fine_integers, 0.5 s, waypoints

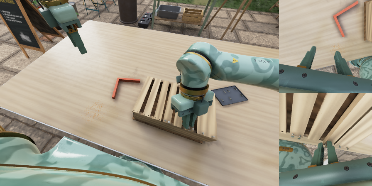R 347 -107 106, -37 -28 -89, 61 -79 -1, 11. L 452 330 245, -1 0 -100, -50 -86 1, 49. Base. Head 18 57. Camera 198 22 457, 52 17 -84, 31 -95 0
34732,-10704,10629,27598,9511,-6796,1108,45150,33048,24542,30285,-8165,-84,4891,0,0,0,3133,9931

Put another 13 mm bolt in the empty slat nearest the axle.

34790,-10698,10992,27600,9508,-6794,1108,45151,33052,24538,30285,-8165,-84,4891,1,25,1,3127,9931
